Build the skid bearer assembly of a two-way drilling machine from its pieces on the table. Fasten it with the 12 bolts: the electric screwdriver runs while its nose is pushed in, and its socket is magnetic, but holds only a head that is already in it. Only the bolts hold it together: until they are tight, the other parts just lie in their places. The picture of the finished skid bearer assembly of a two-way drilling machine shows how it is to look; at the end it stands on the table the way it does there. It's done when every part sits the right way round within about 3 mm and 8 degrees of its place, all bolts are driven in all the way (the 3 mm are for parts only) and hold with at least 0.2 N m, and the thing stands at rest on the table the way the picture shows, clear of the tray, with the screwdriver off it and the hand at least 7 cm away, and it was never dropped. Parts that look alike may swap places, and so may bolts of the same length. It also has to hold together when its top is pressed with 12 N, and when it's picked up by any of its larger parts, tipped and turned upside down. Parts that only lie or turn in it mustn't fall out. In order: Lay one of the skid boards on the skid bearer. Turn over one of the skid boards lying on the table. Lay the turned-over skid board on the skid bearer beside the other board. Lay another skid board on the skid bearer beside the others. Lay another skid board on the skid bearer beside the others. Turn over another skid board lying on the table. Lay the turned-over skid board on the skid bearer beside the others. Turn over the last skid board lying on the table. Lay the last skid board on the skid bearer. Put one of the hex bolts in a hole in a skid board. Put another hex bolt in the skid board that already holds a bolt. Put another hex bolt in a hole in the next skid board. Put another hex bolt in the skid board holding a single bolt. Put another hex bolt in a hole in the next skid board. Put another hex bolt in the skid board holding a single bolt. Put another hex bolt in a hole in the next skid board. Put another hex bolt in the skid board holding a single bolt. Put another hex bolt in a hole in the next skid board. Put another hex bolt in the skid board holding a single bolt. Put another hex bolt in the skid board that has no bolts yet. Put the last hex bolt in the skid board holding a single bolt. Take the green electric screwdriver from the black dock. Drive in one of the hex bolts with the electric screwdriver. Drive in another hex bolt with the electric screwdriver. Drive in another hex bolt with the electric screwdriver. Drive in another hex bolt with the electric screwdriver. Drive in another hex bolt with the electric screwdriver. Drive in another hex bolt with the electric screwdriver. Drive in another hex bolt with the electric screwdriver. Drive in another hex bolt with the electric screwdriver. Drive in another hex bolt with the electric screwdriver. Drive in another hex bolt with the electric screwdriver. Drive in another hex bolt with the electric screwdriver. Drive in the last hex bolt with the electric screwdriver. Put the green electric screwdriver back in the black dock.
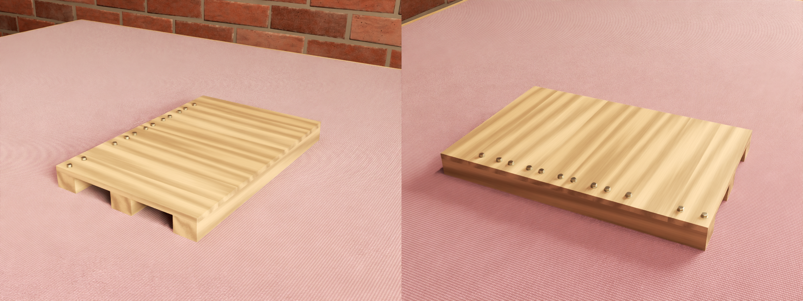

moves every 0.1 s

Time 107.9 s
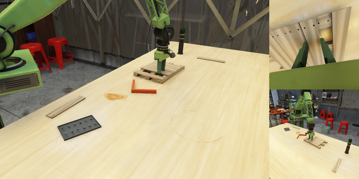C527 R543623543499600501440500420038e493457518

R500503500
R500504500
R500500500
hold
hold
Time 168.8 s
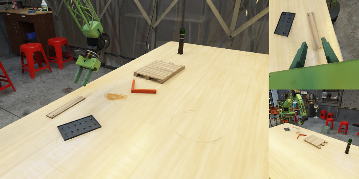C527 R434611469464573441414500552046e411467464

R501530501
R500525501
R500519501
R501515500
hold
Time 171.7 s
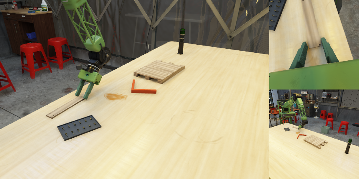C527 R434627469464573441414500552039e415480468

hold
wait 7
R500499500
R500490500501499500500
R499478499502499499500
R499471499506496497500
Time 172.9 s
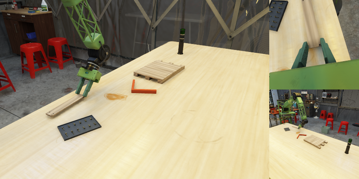C527 R434622469465574442414500551038e414475467

R501470499511493495500
R502470499515491493500
R502469499516491493500
R501469500515491494500
R501471501515491494500
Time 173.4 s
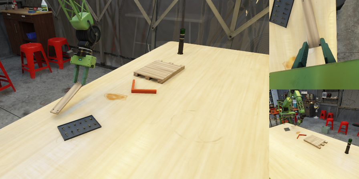C527 R434607469482589459407499537038e404449456

R501477501515490498500
R501483501514489502500
R501488501513487504500
R500488501513486504500
R500488501513486502500
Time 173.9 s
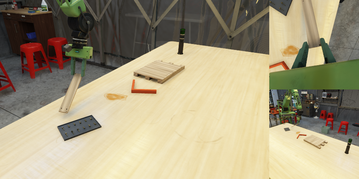C527 R435597470487597481402490514038e399435444

R502488501513486501500
R501487501512486500500
R503486501512486498500
R503486500511485496500
R503486500510484496500
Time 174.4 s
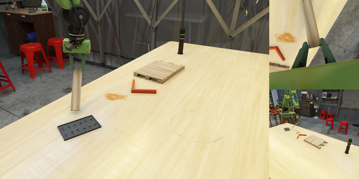C527 R436591471492600500401492485038e396426435

R502487500509485498500
R502488500508485502500
R501490499508486506500
R500491500509487510500
R500492501510488511500
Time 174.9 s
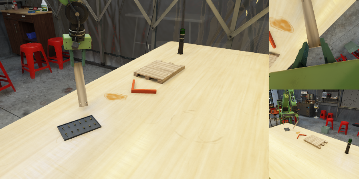C527 R437584471485598514409492458038e397423427

R500492502512488510500
R499492502513489509500
R500491502514490508500
R501492502516490507500
R501493502517491506500
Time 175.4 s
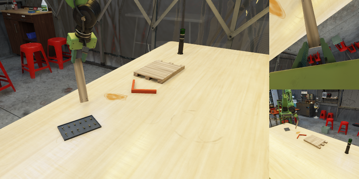C527 R437580472466588532421492439038e405425420

R500495502516493507500
R500496502516494508500
R500497501515495510500
R500498500514496512500
R500499500514495514500
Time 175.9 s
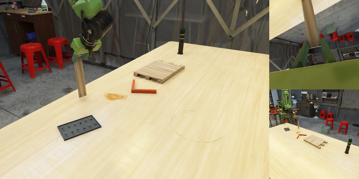C527 R436577473449569551429499430038e416433415

R501500500513495514500
R501503499512496513500
R503506497511496512500
R512513489508498508500
R522520481503499504500
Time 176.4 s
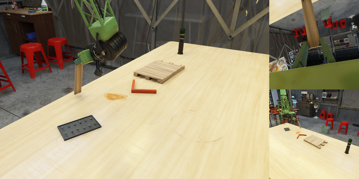C527 R439580471433545559434500425038e431449413

R528521476
R532520474
R530522475498500497500
R527524477496500494500
R525525479492500490500
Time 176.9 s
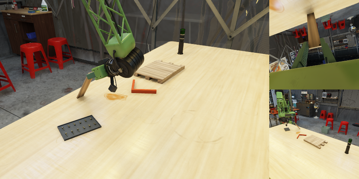C527 R454591458433547558435500424038e443460404

R523525480488500487500
R519522483487500485500
R516519486487500484500
R514518488487500484500
R513518489486500484500
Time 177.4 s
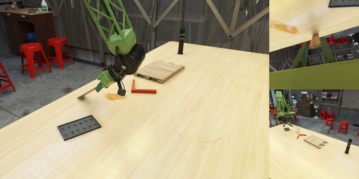C527 R464603449448573544435500424038e441456403

R512518490486500484500
R511518491487500485500
R510519492487500485500
R509519492487500484500
R507520493486500484500
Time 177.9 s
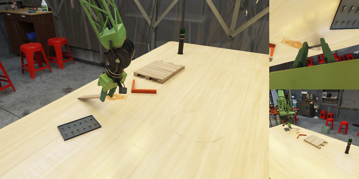C527 R470614444471593524435500424039e436453409

R507520493486500484500
R507519495487500486500
R505517496489500487500
R504517497491500489500
R503516499494500492500
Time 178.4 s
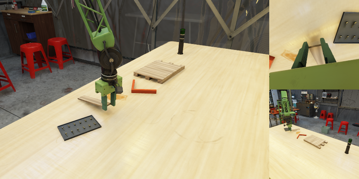C527 R473624441495600504434499424038e433455419

R502513499496500495500
R501508499
hold
hold
hold
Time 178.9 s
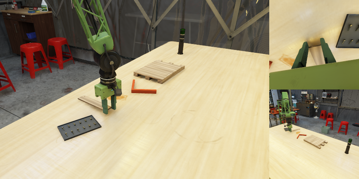C527 R474627440499600500434499424038e434457421

hold
R500502500
R500504500
R500505500
R500504500
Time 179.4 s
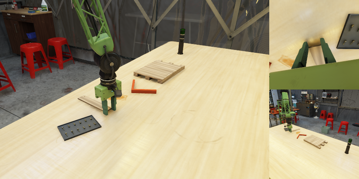C527 R474629440499600500434499424038e435458421

R500503500
R500504500
R500504500
R500504500
R500500500
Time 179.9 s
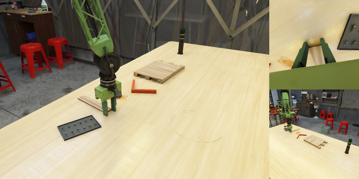C527 R474630440499600500434500424038e435459422

hold
hold
hold
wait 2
R500500500500500500515
R500500500500500500506
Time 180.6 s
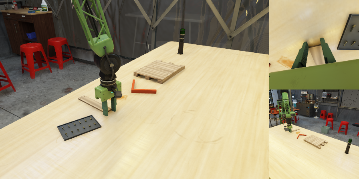C527 R474630440499600500434499424041e435459422

hold
hold
R499500500500500500503
R500495500
R500490500
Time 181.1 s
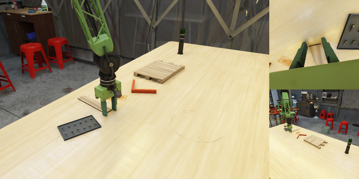C527 R474629440499600500434500424046e434458421

R500491500
hold
hold
hold
hold
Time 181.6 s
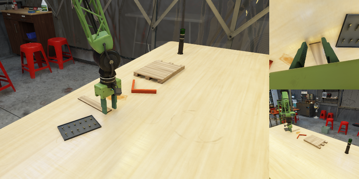C527 R474627440499600500435500424046e434456421

R500497500500501500516
R499488501500502500500
R497480503500506500500
R494484505500517500500
R492493506500527501500
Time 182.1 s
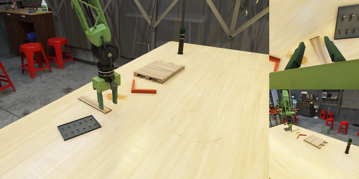C527 R472620442499600500422500437062e430451421

R491499507500532501500
R490499508500533500500
R489499509500532500500
R490500509500532500500
R490500509500533500500
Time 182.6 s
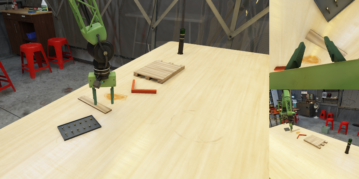C527 R467620446499600500400499493062e427450424

R489500509500533500500
R489500509500532501500
R490500509500532501500
R490500508500533500500
R490500508500533500500
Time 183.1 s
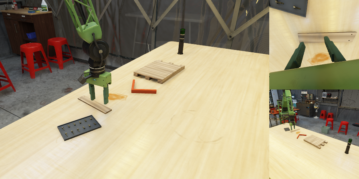C527 R461620450499600500415499552062e424449429

R490500509500532500500
R490499509500532500500
R490499509500532500500
R490500508500533500500
R490500509500533500500
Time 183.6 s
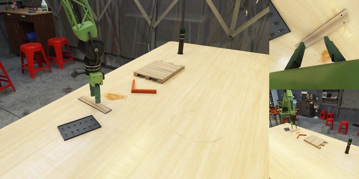C527 R456620455500600500460500592062e421449433

R490499509500532500500
R490499509500532500500
R490500509500533500500
R490500509500533500500
R489500509500532500500
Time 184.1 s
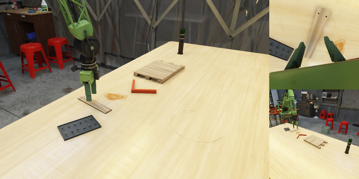C527 R450620460500600499520501598062e417448437

R489500509500532500500
R490501508500532500500
R491505507500529500500
R492509506500523500500
R496514504500513500500
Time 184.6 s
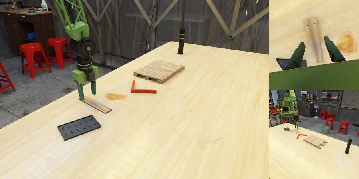C527 R445622464500600499565501576062e415449442

R499515502
R500510501
R500503500
hold
hold
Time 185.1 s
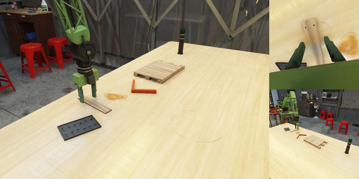C527 R445626464500600499566501575062e417452444

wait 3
R500501500
R500503500
R501505500
R501506499
R501505499
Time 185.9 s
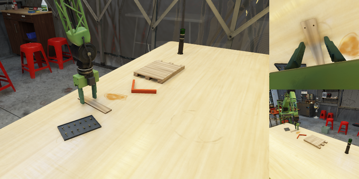C527 R445627464500600499566501575062e418454444

R500503500
R500503501
R500504500
R500504500
R500500500
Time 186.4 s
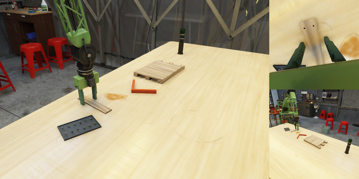C527 R445629464500600499566500575062e418455444

hold
hold
hold
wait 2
R500500500500500500460
R500500499500500500460
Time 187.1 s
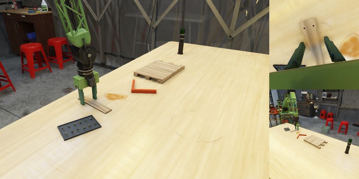C527 R445629464500600499566501575056e418455444

R499500499500500500460
R500500500500500500460
R500500501500500500490
R500500500500500500490
R500500500500500500490
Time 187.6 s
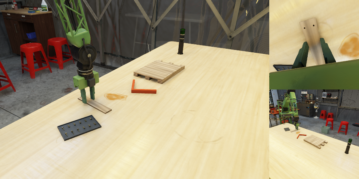C527 R445629464500600499566501575038e418455444

R500500500
hold
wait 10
R500499500
R501490501
R502478503500499500500
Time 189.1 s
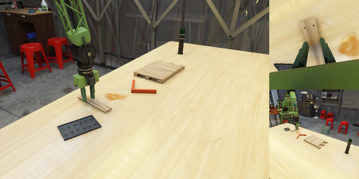C527 R445626464500600499566501575038e418454444

R507474508500489500500
R513479514500477500500
R518485519500471500500
R520486522500469499500
R520488523501468499500
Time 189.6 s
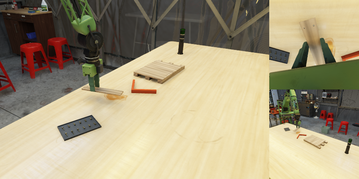C527 R454616473500600500525500597038e414448443

R520490522501468499500
R520492521500468500500
R520494521499468500500
R520497521499469500500
R519498521500469500500
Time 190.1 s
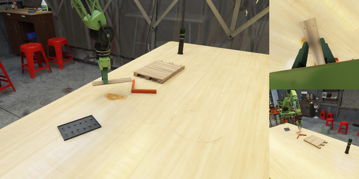C527 R465613484500600500467500594038e415452446

R520498521500468500500
R520498522500468500500
R520499522500468501500
R520500522500468501500
R520499522500468500500
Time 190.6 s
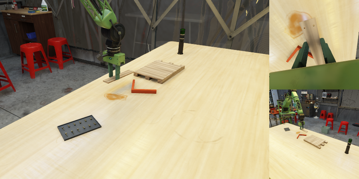C527 R476612496498600499419499559038e418459450

R520498522500468500500
R520499522500469500500
R521499521501469500500
R520499521501468500500
R521499522501468500500
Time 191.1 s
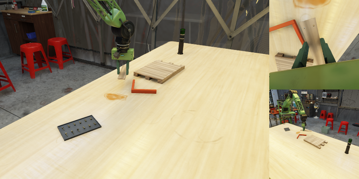C527 R487611508498600499400498503038e421469454

R520499523500468500500
R520499522500468500500
R520498522501468500500
R519498521501469500500
R519497522501469499500
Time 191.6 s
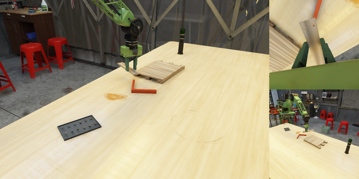C527 R497610519497600499413497451038e424480459

R520497522502468499500
R520496522502469499500
R518496520501471499500
R512497514501481499500
hold
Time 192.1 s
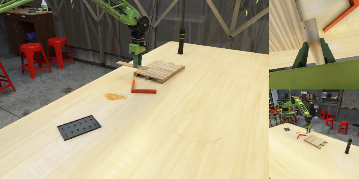C527 R506609530499600500449500414038e427492463

hold
hold
hold
B503502500
R500499500500499500500 B509505498
R500500501 B519509496
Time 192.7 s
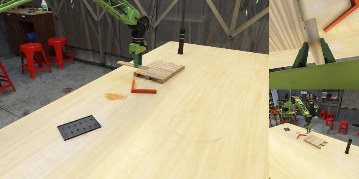C527 R507608531499600501449500414038e428491464

B529514495
B537520493
B544524492
B551526491
B556529490
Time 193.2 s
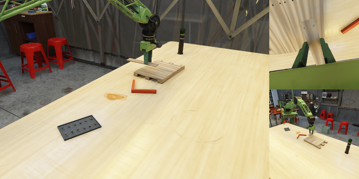C527 R524608544499600501447500415038e443491480

B558532489
B559533488
B559533488
B557533489
B554532490
